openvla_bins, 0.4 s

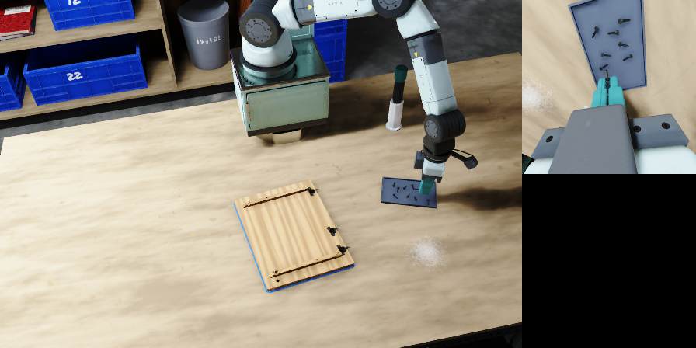R 443 37 1506, 1 69 72, 24 -70 67, 6. Camera 1173, -6 -70 -71

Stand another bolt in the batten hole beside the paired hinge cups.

79 140 89 107 173 104 0
